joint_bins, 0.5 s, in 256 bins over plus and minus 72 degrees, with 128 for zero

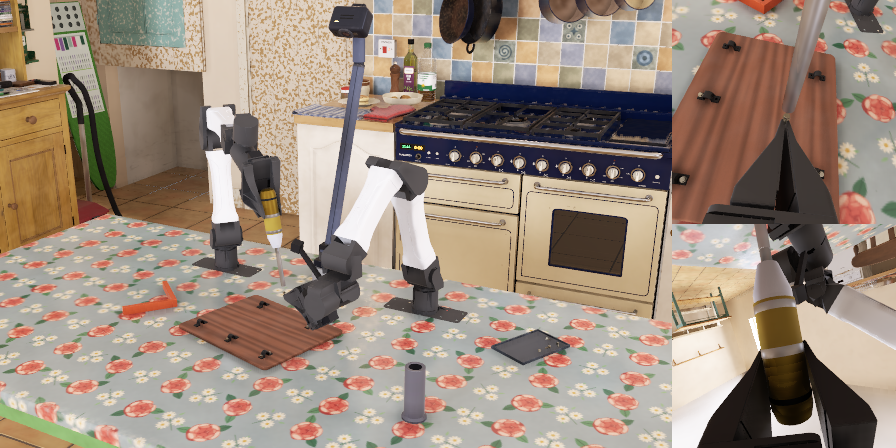R joints 49 -11 104 17 83 2, 330 38 1048, 53 78 -34, -81 59 8, 36. L joints 10 18 116 48 34 85, 337 81 858, -17 -81 -56, -97 23 -4, 1. Camera 1764 1012 1600, -83 -47 -32, -49 87 -1

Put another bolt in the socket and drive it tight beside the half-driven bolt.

128 128 128 128 128 128 89 127 127 128 128 128 126 0
